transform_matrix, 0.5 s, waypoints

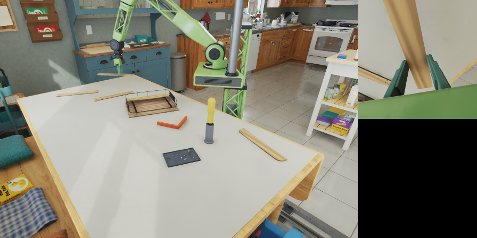R 829 -49 89, 1 0 -100, 7 -100 0, 44. Base. Camera 10 1603 600, 17 -87 -47, -98 -19 -1
matrix: 0.998 0.069 0.006 0.829 0.069 -0.998 -0.003 -0.049 0.006 0.003 -1.000 0.089; gripper: 0.044
base: 0.000 0.000 0.000

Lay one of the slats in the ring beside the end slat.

matrix: 0.998 0.069 0.006 0.829 0.069 -0.998 -0.002 -0.049 0.006 0.003 -1.000 0.134; gripper: 0.034
